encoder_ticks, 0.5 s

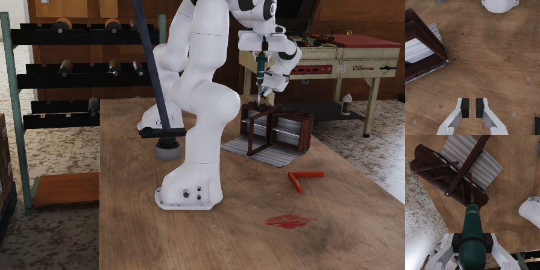R joints 29 4 24 108 -2 68 -21, 410 100 370, 0 0 -100, -97 25 -1, 31. L joints -12 26 10 110 8 85 5, 529 342 154, -65 -24 -73, -22 97 -12, 10. Camera -231 -1581 674, 22 91 -34, 98 -22 3
2380,2095,2324,3279,2026,2825,1808,31,1910,2346,2162,3303,2143,3020,2104,10

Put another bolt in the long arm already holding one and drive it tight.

2380,2094,2323,3287,2026,2815,1807,0,1860,2306,2110,3420,2060,2701,1967,10
